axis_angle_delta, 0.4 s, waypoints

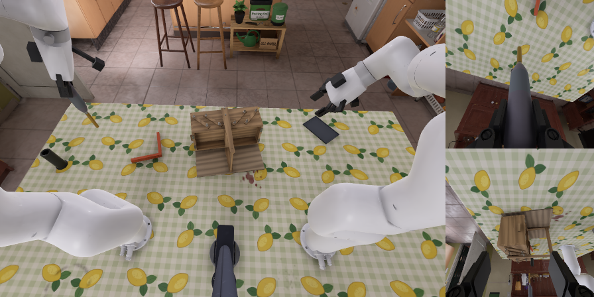R 480 -326 254, 0 57 -82, -100 -1 0, 75. L 387 493 386, -13 32 -94, -92 -39 0, 32. Camera -89 3 796, 55 2 -83, 4 -100 0

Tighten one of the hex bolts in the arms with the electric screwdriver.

right position: 0.0 0.0 0.0
left position: 2.8 -9.0 0.7; rotation: -0.02 -0.01 -1.00 29.7; gripper: 0.1
